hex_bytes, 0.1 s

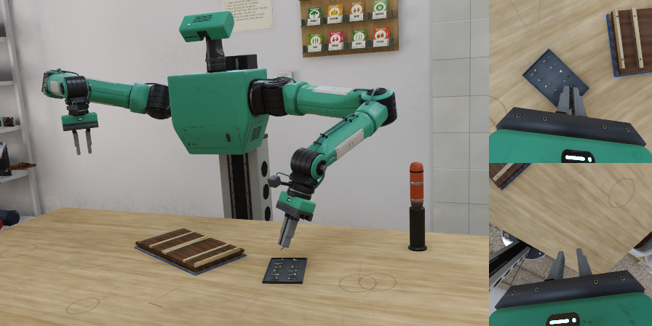R -553 256 1713, 0 100 1, -94 1 -33, 24. L 67 463 1272, -36 92 -15, -39 -1 92, 6. Base. Camera 528, -1 19 98, 100 8 0

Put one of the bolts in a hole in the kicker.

800800800800800800C718238277FB83A78974BFEE800800800
